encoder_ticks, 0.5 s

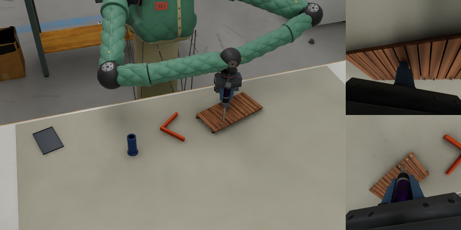R joints 77 19 -77 100 -101 101 89, 730 89 182, 1 0 -100, -19 -98 0, 29. L joints 82 50 -106 130 45 -71 82, 630 150 37, 42 -6 -90, 15 99 0, 0. Torso joints 629. Base. Camera 1988 -552 1357, -70 22 -68, 29 96 1
2926,2267,1176,3183,895,3192,3061,29,2982,2619,841,3529,2563,1235,2978,0,629,0,0,2048

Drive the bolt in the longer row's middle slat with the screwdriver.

2926,2267,1176,3183,895,3193,3061,19,2979,2618,839,3525,2561,1237,2977,0,628,0,0,2048
